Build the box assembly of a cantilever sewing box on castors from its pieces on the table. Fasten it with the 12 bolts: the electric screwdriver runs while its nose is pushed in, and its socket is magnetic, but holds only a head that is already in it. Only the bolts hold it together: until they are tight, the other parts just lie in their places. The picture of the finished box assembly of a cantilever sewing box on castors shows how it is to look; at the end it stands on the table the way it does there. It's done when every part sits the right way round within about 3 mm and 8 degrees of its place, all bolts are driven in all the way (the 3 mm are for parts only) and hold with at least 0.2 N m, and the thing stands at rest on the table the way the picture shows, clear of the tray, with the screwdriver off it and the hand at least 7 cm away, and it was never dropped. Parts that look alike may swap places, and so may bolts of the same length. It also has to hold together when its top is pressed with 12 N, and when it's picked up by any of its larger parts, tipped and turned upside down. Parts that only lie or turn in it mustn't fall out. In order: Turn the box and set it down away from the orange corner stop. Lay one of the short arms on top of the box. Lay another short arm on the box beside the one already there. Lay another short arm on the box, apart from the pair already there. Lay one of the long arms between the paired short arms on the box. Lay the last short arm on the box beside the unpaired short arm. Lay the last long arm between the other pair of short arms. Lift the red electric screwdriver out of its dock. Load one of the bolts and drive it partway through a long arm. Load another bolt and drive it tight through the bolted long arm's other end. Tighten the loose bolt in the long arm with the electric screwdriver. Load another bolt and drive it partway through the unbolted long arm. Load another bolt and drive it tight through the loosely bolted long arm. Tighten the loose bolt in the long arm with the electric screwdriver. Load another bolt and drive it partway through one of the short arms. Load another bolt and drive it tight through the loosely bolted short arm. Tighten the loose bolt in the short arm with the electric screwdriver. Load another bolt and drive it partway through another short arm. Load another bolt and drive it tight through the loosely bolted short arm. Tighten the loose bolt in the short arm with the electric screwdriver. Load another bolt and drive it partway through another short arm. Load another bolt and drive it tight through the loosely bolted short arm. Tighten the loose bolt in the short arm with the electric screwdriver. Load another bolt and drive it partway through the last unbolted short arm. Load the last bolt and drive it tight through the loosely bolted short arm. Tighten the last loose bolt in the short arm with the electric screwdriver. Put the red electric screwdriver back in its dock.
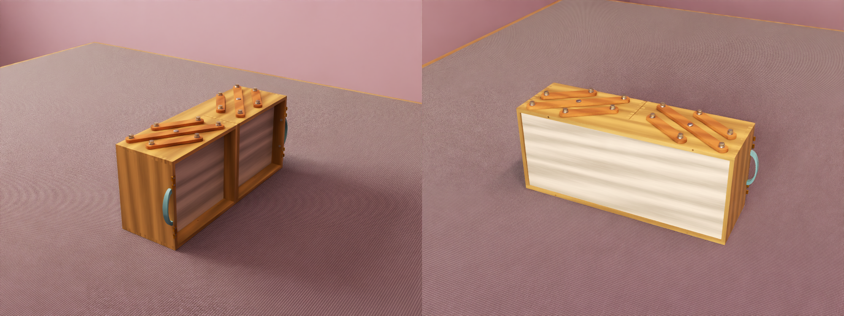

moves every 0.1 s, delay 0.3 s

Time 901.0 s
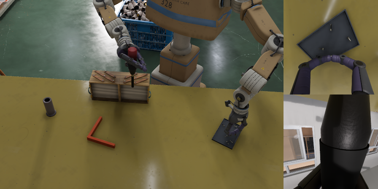C544 R496665454528500404596500528000t500524643i500531658e455663574 L605748442504600492589500545000t500508630i500494630e636660484

Rt510534466i491438477
Rt510534466i491438477
Rt510533466i491438477
Rt510534464i491438477
Rt510534466i491438477
Rt510534466i491438477
Rt510533466i491438477
Rt510534466i491438477
Rt510534464i491438477
Rt510534466i491438477
Rt510534464i491438477 L499496502500501500500
Rt510533466i491438477 L497493503500503500500e496494498
Rt510534464i491438477 L493490504500508500500
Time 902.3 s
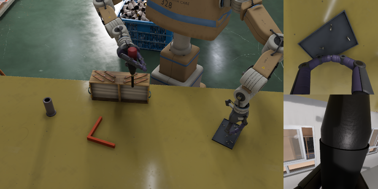C544 R496665453528500404596500528000t500524642i500531657e455663574 L605747442504600492589500545000t500508630i500494630e636660484

Rt510534466i491438477 L488488505501514499500e491488495
Rt510534466i491438477 L480488508501523498500e485485493
Rt510533466i491438477 L473487509501531497500e480482492
Rt510534466i491438477 L469487511501536497500i500503498e477483492
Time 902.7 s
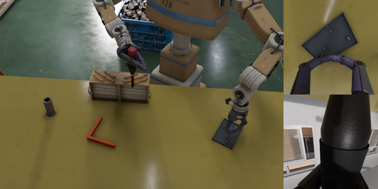C544 R496665454528500404596500528000t500524642i500531657e455663574 L603745443504600492592499538000t500508630i500494630e636658483

Rt510534464i491438477 L469487512502537498500e477484494
Rt510534466i491438477 L469486512501538500500
Rt510534464i491438477 L469486512501539503500
Rt510533466i491438477 L471488511500539507500
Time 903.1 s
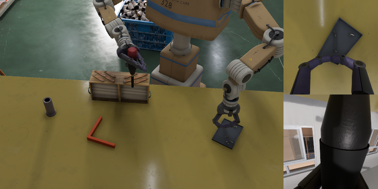C544 R495665453528500404596500528000t500524643i500531657e455663574 L592740446504600492600496494000t500508630i500494630e630651480

Rt510534464i491438477 L469487509499540510500e502493500
Rt510533466i491438477 L469488510497540513500
Rt510533466i491438477 L469488510496539514500
Rt510533466i491438477 L470489510494538515500
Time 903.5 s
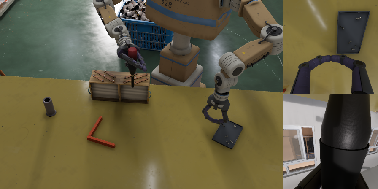C544 R496665453528500404596500528000t500524642i500531657e455663574 L579735450493600493580501441000t500508630i500494630e627647479

Rt510533466i491438477 L470489510493537516500
Rt510533466i491438477 L471490511492533517500
Rt510533466i491438477 L469489511491529518500
Rt510533466i491438477 L470489511493522518500
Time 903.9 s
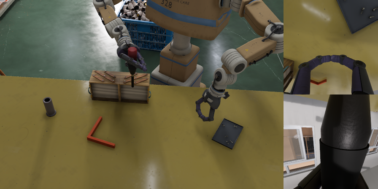C544 R496665453528500404596500528000t500524642i500531657e455663574 L565731453471596496535507407000t500508630i500494630e630646480

Rt510533466i491438477 L471490511496514518500
Rt510533466i491438477 L470490512498508518500
Rt510533466i491438477 L470490512500504518500
Rt510533466i491438477 L469490512502502518500
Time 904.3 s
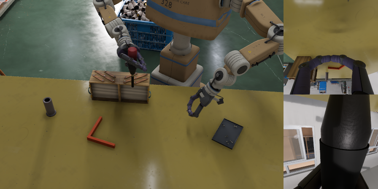C544 R496665454528500404596500528000t500524642i500531657e455663574 L552727457448585501497500400000t500508630i500494630e634648481

Rt510533466i491438477 L470490510503501518500
Rt510533466i491438477 L469490510503501518500
Rt510533466i491438477 L468490510503501518500
Rt510533466i491438477 L468491510503501518500
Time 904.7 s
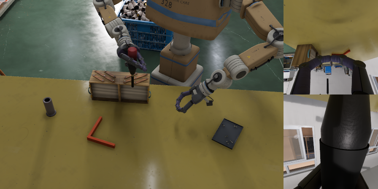C544 R496665454528500404596500528000t500524642i500531657e455663574 L538723461429570505491498400000t500508630i500494630e635653482

Rt510533466i491438477 L469491510503500518500
Rt510533466i491438477 L470490510503500518500
Rt510533466i491438477 L470489510503501518500
Rt510533466i491438477 L468489510503501518500
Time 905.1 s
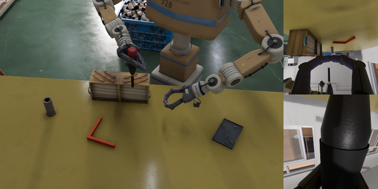C544 R496665453528500404596500528000t500524642i500531657e455663574 L524719464414550509489499401000t500508630i500494630e632660483

Rt510533466i491438477 L467490510503501518500
Rt510533466i491438477 L468492511502500517500
Rt510533466i491438477 L469492511502500516500
Rt510533466i491438477 L472493510502500513500
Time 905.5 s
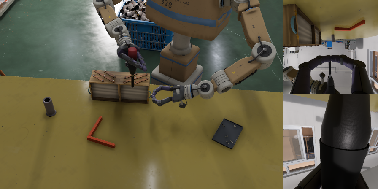C544 R496665453528500404596500528000t500524642i500531657e455663574 L511715468404526512487500401000t500508630i500494630e626670485

Rt510533466i491438477 L475495508502500510500
Rt510533466i491438477 L479496506501500507500
Rt510533466i491438477 L484496505t500499500
Rt510533466i491438477 L489497503
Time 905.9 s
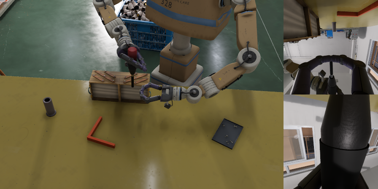C544 R496665453528500404596500528000t500524642i500531657e455663574 L498712471401505514486500401000t500508630i500495630e614680489

Rt510533466i491438477 L494498502
Rt510533466i491438477 L497499502
Rt510533466i491438477
Rt510533466i491438477
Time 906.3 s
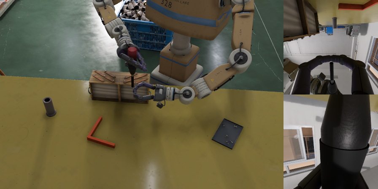C544 R496665454528500404596500528000t500524642i500531657e455663574 L492711472401501514486500401000t500508630i500495630e607683491

Rt510533466i491438477
Rt510533466i491438477
Rt510533466i491438477
Rt510533466i491438477
Rt510533466i491438477
Rt510533466i491438477
Rt510533466i491438477
Rt510533466i491438477
Rt510533466i491438477
Rt510533466i491438477
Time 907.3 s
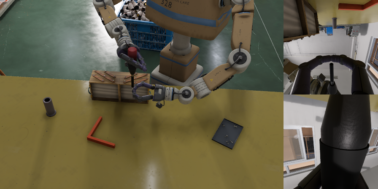C544 R496665454528500404596500528000t500524642i500531657e455663574 L491711472401501514486500401000t500508630i500495630e606683491

Rt510533466i491438477 Lt500498499
Rt510533466i491438477
Rt510533466i491438477
Rt510533466i491438477
Rt510533466i491438477
Rt510533466i491438477
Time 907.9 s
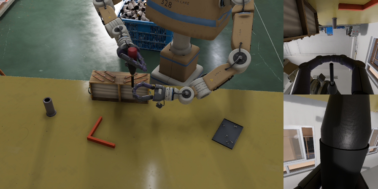C544 R496665454528500404596500528000t500524642i500531657e455663574 L491711472401501514486500401000t500508630i500495630e606683491

Rt510533466i491438477
Rt510533466i491438477
Rt510533466i491438477
Rt510533466i491438477
Rt510533466i491438477
Rt510533466i491438477
Rt510533466i491438477
Rt510533466i491438477 Li500502499
Rt510533466i491438477
Rt510533466i491438477
Rt510533466i491438477
Rt510533466i491438477
Rt510533466i491438477
Rt510533466i491438477
Rt510533466i491438477
Rt510533466i491438477
Rt510533466i491438477
Rt510533466i491438477
Rt510533466i491438477
Rt510533466i491438477
Rt510533466i491438477
Rt510533466i491438477
Rt510533466i491438477
Rt510533466i491438477
Rt510533466i491438477
Rt510533466i491438477
Rt510533466i491438477
Rt510533466i491438477
Rt510533466i491438477
R501498502501499500500t510533466i491438477 Lt500498498
R502500502501497500500t510533466i491438477
R502501502501495500500t510533466i491438477
R503502503500493500500t510533466i491438477 Lt500498499
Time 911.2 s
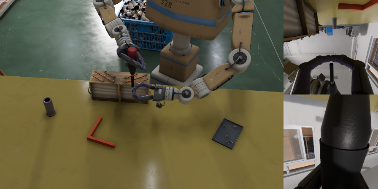C544 R496665454528500404596500528000t500524642i500531657e455663574 L491711472401501514486500401000t500508630i500495630e606683491

R503501503500493500500t510533466i491438477
R502502503501495500500t510533466i491438477
R502500503501497500500t510533466i491438477
R501499502t510533466i491438477
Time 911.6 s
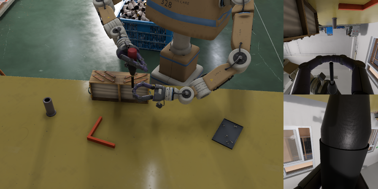C544 R497666454534499406594500534000t500524642i500531657e455663574 L491711472401501514486500401000t500508630i500494630e606683491

Rt510533466i491438477
Rt510533466i491438477
Rt510533466i491438477
Rt510533466i491438477
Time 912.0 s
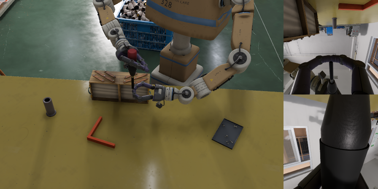C544 R497667454539500408592500539000t500524642i500531657e455663574 L491711472401501514486500401000t500508630i500494630e606683491

Rt510533466i491438477
Rt510533466i491438477
Rt510533466i491438477
Rt510533466i491438477
Rt510533466i491438477
Rt510533466i491438477
Rt510533466i491438477
Rt510533466i491438477
Rt510533466i491438477
Rt510533466i491438477
Rt510533466i491438477
Rt510533466i491438477
Rt510533466i491438477
Rt510533466i491438477
Rt510533466i491438477
Rt510533466i491438477
Rt510533466i491438477
Rt510533466i491438477
R500498502t510533466i491438477
R500499502t510533466i491438477
R500500502t510533466i491438477
R500500502501499501500t510533466i491438477
R501499502501498501500t510533466i491438477
R501498502500497500500t510533466i491438477
R502499502500496500500t510533466i491438477
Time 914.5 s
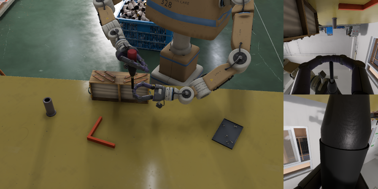C544 R497668454539500408592500539000t500524642i500531657e455663574 L491711472401501514486500401000t500508630i500494630e606683491

R502499502501496500500t510533466i491438477
Rt510533466i491438477
R499498502500501500500t510533466i491438477
R497498502500504500500t510533466i491438477
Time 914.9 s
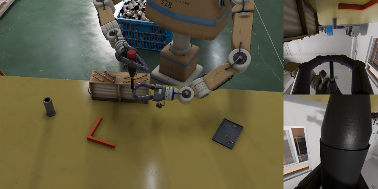C544 R498668454542499409591500542000t500524642i500531657e456663574 L491711472401501514486500401000t500508630i500494630e606683491

R496498501501506500500t510533466i491438477
R497498500501507501500t510533466i491438477
R498498500500506501500t510533466i491438477 L501498501
R499498502500505500500t510533466i491438477
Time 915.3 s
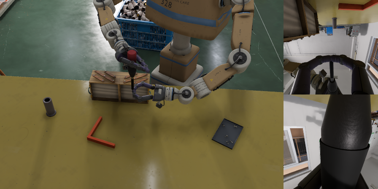C544 R498668454542499409591500542000t500524642i500531657e456663574 L491711472401501514486500401000t500508630i500494630e606683491

Rt510533466i491438477 Li500502499
R500498503501500501500t510533466i491438477
R501499503501497501500t510533466i491438477
R502498503501495500500t510533466i491438477 L500498502t500498498
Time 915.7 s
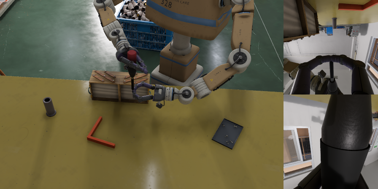C544 R497668454534499406594500534000t500524642i500531657e456664574 L491711472401501514486500401000t500508630i500494630e606683491

R501498502501496500500t510533466i491438477
R501498502t510533466i491438477
R502498502500499500500t510533466i491438477
Rt510533466i491438477
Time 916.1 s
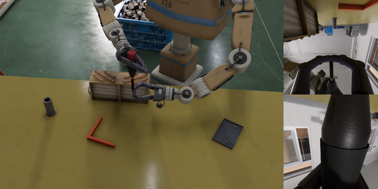C544 R497669454537500407593500537000t500524642i500531657e455664574 L491711472401501514486500401000t500507630i500494631e606683491

R500497502t510533466i491438477
R500495502t510533466i491438477
R500492501t510533466i491438477
R500490501501500501500t510533466i491438477
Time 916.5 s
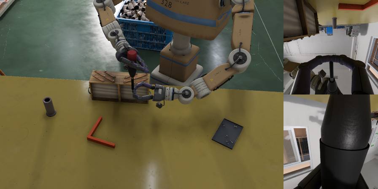C544 R497669454539499408592500539000t500524642i500531657e456664574 L491711472401501514486500401000t500508630i500494631e606683491

R500490501t510533466i491438477 Lt500498499
R500491501t510533466i491438477
R500494502t510533466i491438477 Li500502499
R501495502t510533466i491438477
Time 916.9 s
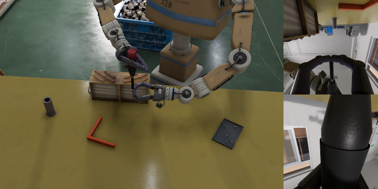C544 R497667454539499408592500539000t500524642i500531657e455663574 L491711472401501514486500401000t500508630i500494631e606683491

Rt510533466i491438477
Rt510533466i491438477
Rt510533466i491438477
Rt510533466i491438477
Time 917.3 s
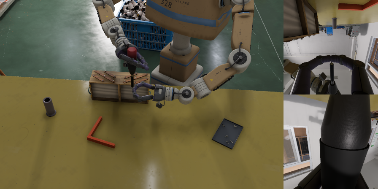C544 R497665454538500408592500538000t500524642i500531657e455662574 L491711472401501514486500401000t500507629i500495630e606683491

Rt510533466i491438477
Rt510533466i491438477
Rt510533466i491438477
Rt510533466i491438477
Rt510533466i491438477
Rt510533466i491438477
Rt510533466i491438477
R500498502t510533466i491438477
